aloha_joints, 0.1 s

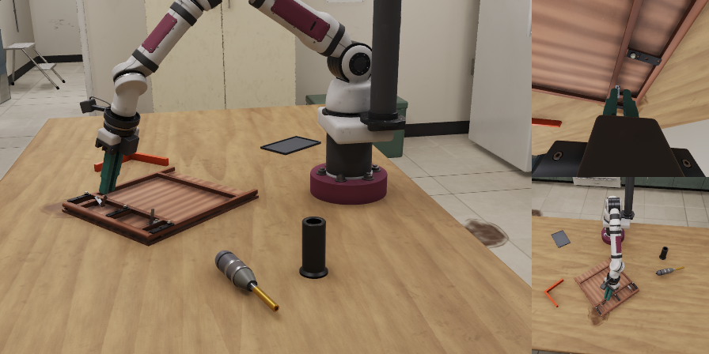R joints -9 48 88 -38 37 -120, 521 23 818, 28 -21 -94, 61 80 1, 9. Camera 360 1285 1254, -13 -94 -33, -99 14 -2
[-0.159, 0.841, 1.540, -0.660, 0.651, -2.097, 0.11]

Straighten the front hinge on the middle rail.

[-0.156, 0.855, 1.532, -0.656, 0.650, -2.107, 0.12]
